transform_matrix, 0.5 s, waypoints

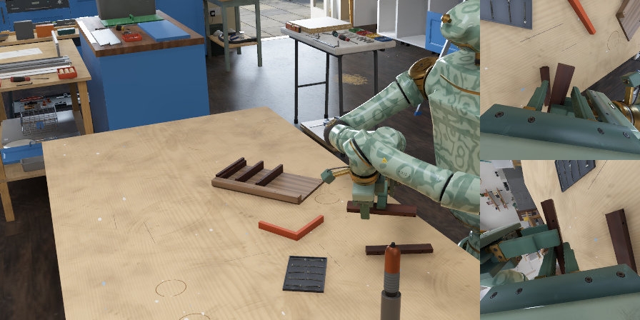R 470 108 902, 51 72 -47, -27 -38 -88, 15. L 502 91 905, -27 -39 -88, -51 -72 47, 45. Base. Camera 1199 1295 1598, -28 -88 -38, -94 32 -6
right matrix: 0.816 -0.274 0.509 0.470 -0.578 -0.381 0.722 0.108 -0.004 -0.883 -0.469 0.902; gripper: 0.015
left matrix: 0.819 -0.505 -0.271 0.502 -0.574 -0.722 -0.387 0.091 0.000 0.473 -0.881 0.905; gripper: 0.045
base: 0.000 0.000 0.000

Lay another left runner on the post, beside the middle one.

right matrix: 0.819 -0.276 0.503 0.470 -0.574 -0.380 0.726 0.108 -0.009 -0.883 -0.469 0.902; gripper: 0.008
left matrix: 0.819 -0.506 -0.271 0.507 -0.574 -0.726 -0.380 0.099 -0.004 0.467 -0.884 0.921; gripper: 0.052
